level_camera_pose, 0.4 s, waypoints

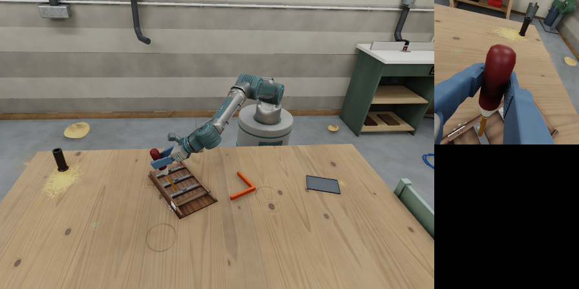R -217 704 913, -83 55 12, 15 1 99, 32. Base. Camera 1654, 2 56 82, 100 -3 0
R446676478417555512515501599032 B500500500

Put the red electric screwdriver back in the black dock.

R427656505411535529531500595023
